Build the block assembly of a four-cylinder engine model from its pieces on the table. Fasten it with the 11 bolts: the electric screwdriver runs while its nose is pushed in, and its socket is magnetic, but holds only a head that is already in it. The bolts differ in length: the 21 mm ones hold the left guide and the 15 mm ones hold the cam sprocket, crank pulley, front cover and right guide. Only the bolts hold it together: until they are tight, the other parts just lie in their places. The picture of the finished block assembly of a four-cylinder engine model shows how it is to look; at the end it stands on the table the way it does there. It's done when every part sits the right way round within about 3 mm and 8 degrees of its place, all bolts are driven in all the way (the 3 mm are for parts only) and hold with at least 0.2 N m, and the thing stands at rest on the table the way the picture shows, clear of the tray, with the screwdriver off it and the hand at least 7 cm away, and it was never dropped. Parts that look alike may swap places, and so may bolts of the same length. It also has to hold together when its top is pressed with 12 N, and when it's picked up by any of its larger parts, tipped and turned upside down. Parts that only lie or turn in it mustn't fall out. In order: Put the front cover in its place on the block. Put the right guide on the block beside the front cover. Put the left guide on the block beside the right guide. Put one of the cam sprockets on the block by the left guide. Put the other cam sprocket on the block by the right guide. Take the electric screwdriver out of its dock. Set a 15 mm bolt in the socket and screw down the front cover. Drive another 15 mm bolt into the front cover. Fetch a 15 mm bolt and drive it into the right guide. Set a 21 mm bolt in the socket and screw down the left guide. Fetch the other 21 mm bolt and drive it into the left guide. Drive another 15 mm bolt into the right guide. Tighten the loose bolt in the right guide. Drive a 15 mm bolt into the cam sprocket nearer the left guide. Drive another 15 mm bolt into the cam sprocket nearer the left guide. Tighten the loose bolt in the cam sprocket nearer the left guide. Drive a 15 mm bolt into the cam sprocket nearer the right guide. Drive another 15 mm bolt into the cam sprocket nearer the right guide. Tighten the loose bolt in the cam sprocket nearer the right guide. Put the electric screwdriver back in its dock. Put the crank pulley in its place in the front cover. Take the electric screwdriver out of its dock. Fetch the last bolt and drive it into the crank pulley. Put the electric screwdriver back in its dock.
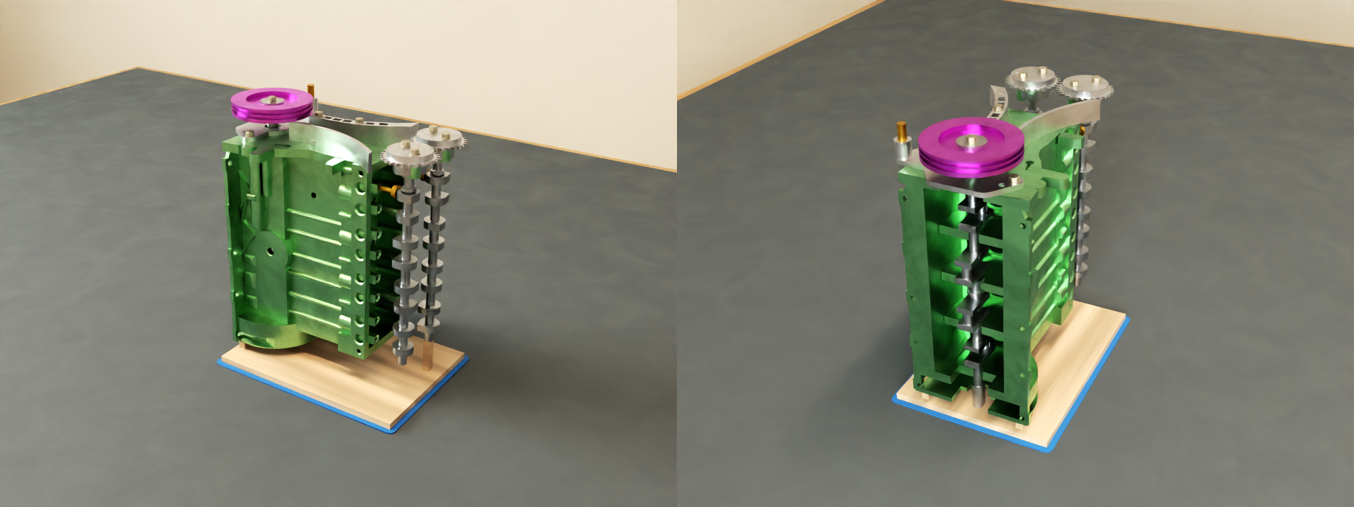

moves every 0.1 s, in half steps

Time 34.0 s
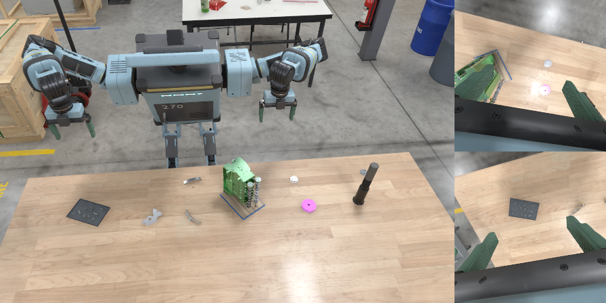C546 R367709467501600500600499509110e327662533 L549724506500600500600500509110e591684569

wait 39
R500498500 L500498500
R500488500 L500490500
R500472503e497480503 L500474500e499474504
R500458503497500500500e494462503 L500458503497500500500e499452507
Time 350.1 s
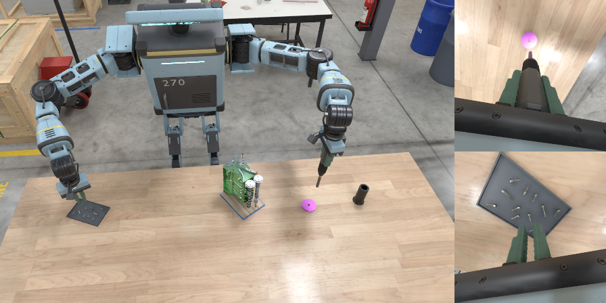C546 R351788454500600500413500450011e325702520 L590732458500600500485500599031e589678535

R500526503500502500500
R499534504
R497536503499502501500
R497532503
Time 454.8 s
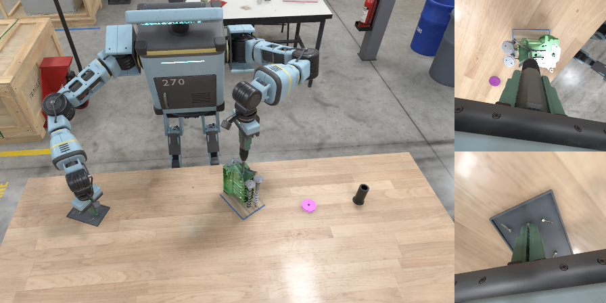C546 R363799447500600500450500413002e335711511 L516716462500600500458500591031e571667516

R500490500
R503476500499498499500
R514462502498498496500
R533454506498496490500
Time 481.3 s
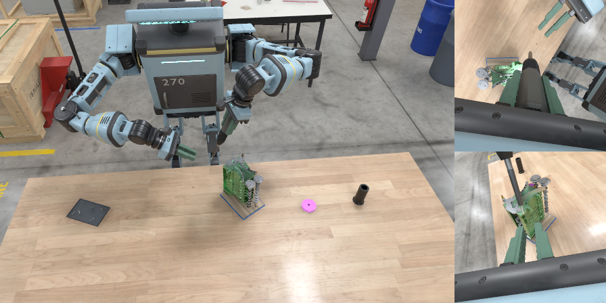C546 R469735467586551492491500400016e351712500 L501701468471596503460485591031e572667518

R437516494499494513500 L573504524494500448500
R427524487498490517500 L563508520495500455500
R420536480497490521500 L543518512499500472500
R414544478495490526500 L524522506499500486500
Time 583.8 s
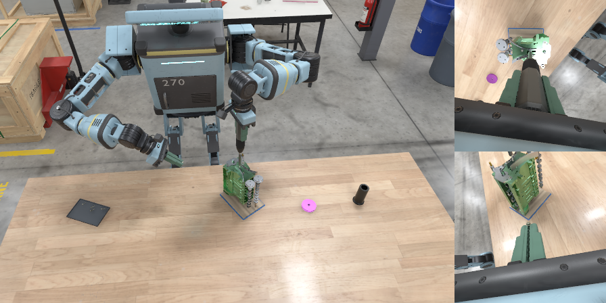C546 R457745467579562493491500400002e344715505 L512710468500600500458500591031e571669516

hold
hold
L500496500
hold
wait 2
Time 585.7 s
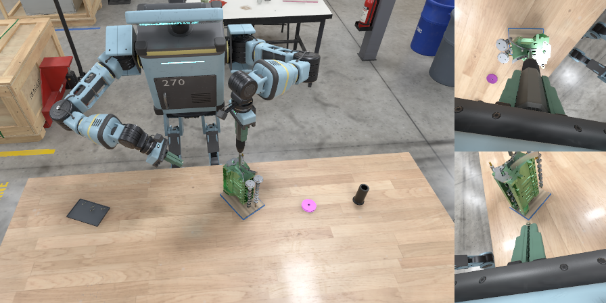C546 R457745467579562493491500400002e344715505 L512710468500600500458500591031e571669516

L500508500
L500510500
L500510500
L500506500
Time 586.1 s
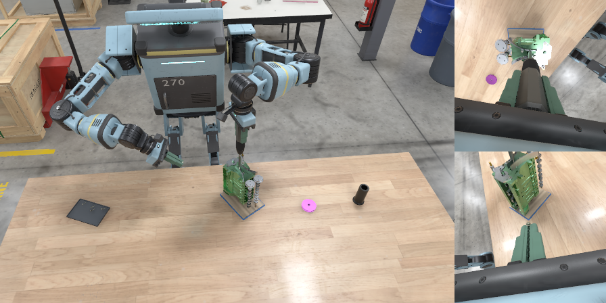C546 R457745467579562493491500400002e344715505 L512712467500600500458500591031e571670516

L501504501
hold
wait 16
L500498500
hold
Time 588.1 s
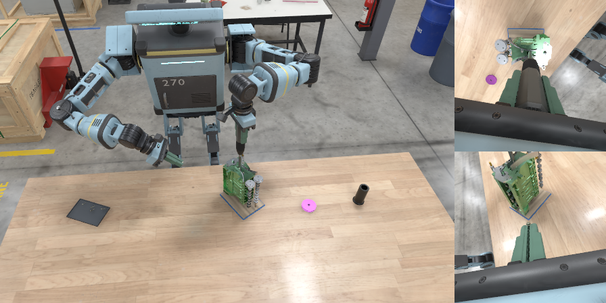C546 R457746467579562493491500400002e344715505 L513713468500600500458500591031e572671516

L500494500
L500492500
hold
hold
L499500499
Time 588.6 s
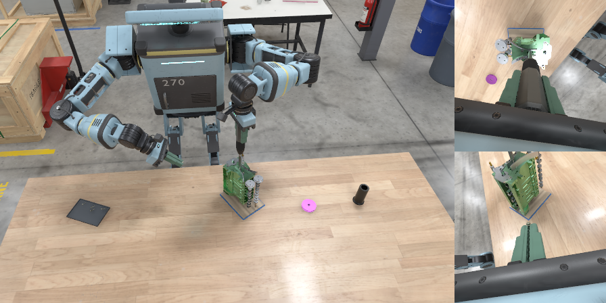C546 R457745467579562493491500400002e344715505 L513712468500600500458500591031e571670516

L499502499
L500504500
L500502500
hold
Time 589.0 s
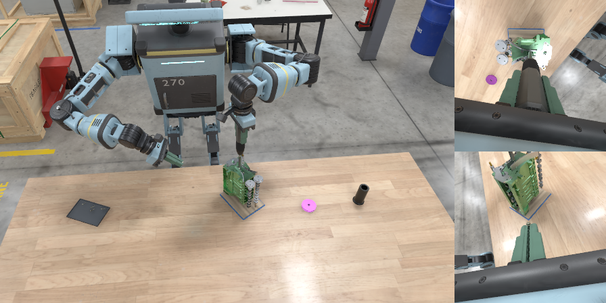C546 R457745467579562493491500400002e344715505 L512713467500600500458500591031e571671516

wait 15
L500498500
hold
L500494500
hold
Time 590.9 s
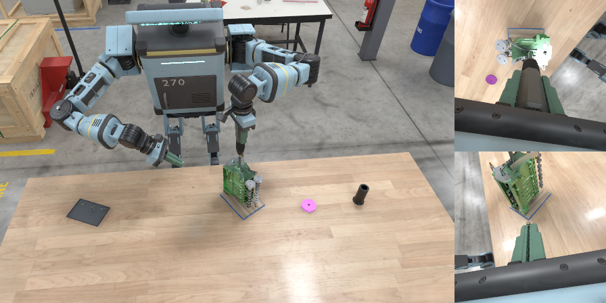C546 R457745467579562493491500400002e344715505 L512712467500600500458500591031e571671516

L500494500
R500500500
L501498499
L501502499
L500504500
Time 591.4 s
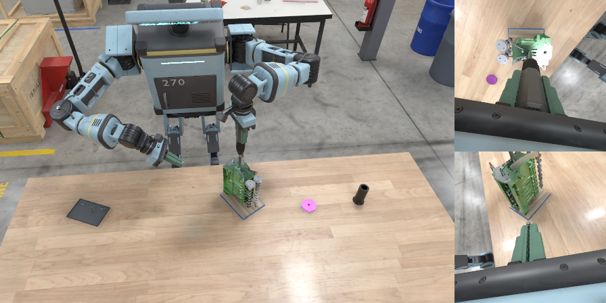C546 R457745467579562493491500400002e344715505 L513712467500600500458500591031e571671516

hold
hold
hold
hold
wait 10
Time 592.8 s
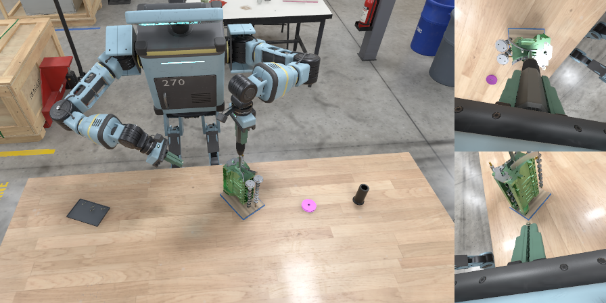C546 R457745467579562493491500400002e344715505 L513713467500600500458500591031e571671516

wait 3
L499498499
L499496499
L499494499
hold
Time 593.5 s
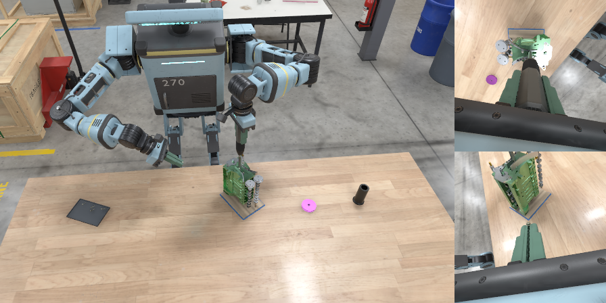C546 R457745467579562493491500400002e344715505 L512712467500600500458500591031e571671515

L499496501
hold
L499500501
L501502501
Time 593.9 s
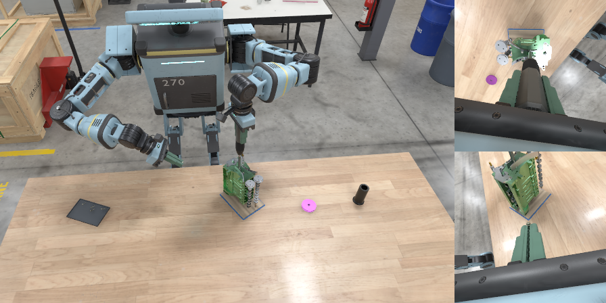C546 R457745467579562493491500400002e344715505 L512713467500600500458500591031e571671515

L501502501
L500500500
hold
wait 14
L500498500
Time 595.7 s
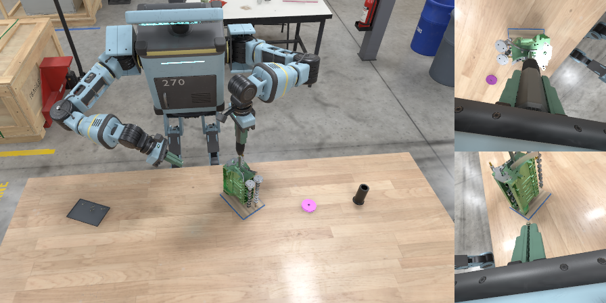C546 R457745467579562493491500400002e344715505 L512713467500600500458500591031e571671516

L500494500e500490503
L501486501
L501480501
L500484503
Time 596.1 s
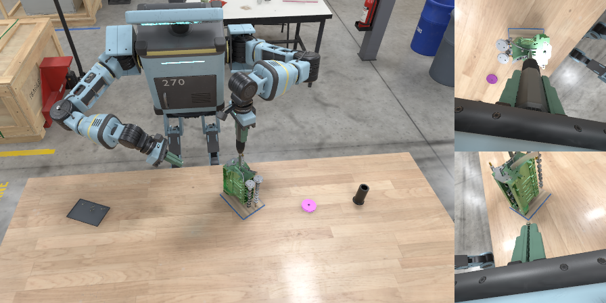C546 R457745467579562493491500400002e344715505 L513710467500600500458500591031e571669516

L499490501
L500494500
hold
L500496500
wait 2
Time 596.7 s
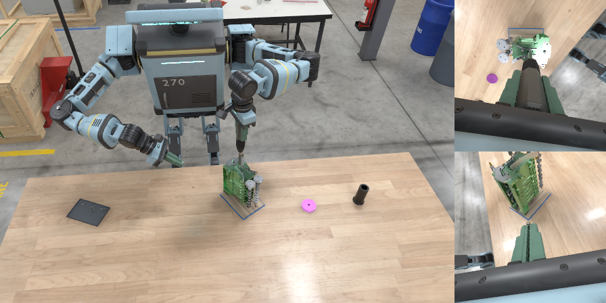C546 R457745467579562493491500400002e344715505 L513709467500600500458500591031e571669516

hold
hold
hold
hold
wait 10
